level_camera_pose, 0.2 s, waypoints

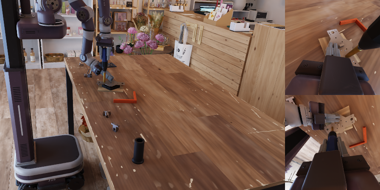R -196 468 1589, 0 100 0, 99 0 -15, 32. L -160 615 1630, 79 47 -39, -45 0 -90, 4. Base. Camera 1426, 3 40 91, 100 -7 0
R451617647500600500599500485032 L460654657579547461455500410004 B500500500

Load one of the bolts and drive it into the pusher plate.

R451618647500600500599500485023 L460654657579547461455500410007
